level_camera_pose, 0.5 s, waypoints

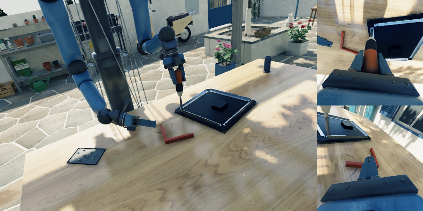R -108 509 742, 96 27 -12, 4 -53 -85, 2. L 40 385 907, 13 95 -27, 90 0 43, 39. Base. Camera 1342, -8 49 87, 99 16 0
R473627435596527488504447415002 L510596477513595473590500543039 B500500500

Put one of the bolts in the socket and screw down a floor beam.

R484627438595524481482496402004 L510596477513595473590500543029
